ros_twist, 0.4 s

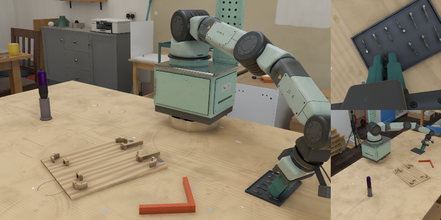R 320 435 23, -20 -43 -88, -90 43 0, 11. Camera 1094 614 485, -78 -53 -33, -57 82 2

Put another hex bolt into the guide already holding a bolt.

twist: {linear: {x: -0.001, y: 0.000, z: -0.002}, angular: {x: 0.00, y: 0.00, z: 0.00}}
gripper: {position: 0.011}
